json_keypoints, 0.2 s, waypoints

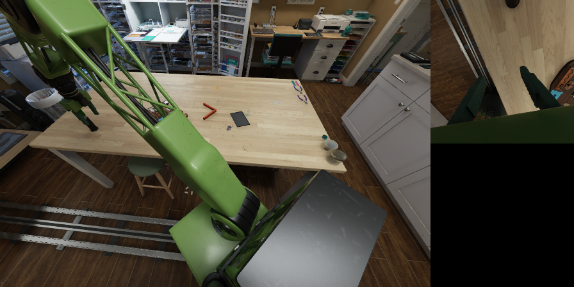R 881 266 188, 4 3 -100, 66 -75 0, 70. Base. Camera -2 146 710, 48 -41 -78, -65 -76 0
{"arm": {"points": [876.7, 262.9, 307.9, 851.8, 300.2, 187.8, 910.8, 232.4, 188.2]}, "base": [0.0, 0.0, 0.000]}

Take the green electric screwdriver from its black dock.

{"arm": {"points": [922.4, 277.4, 327.5, 901.3, 316.5, 207.3, 952.0, 242.3, 207.8]}, "base": [0.1, 0.1, 0.000]}
